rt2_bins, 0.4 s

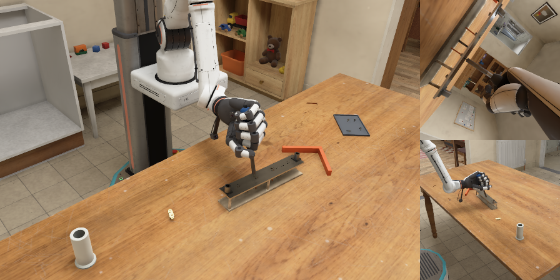R 670 -286 178, 55 -84 1, 83 54 8, 0, tips 49 91 145, 29 59 91, 8 55 92, -13 51 85, -32 49 81. Base. Camera 1178 -887 717, -60 58 -55, 69 72 1

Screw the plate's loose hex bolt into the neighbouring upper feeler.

0 144 126 123 132 159 128 255 128 128 128 128 128 128 128 128 128 128 128 128 127 128 129 128 128 128
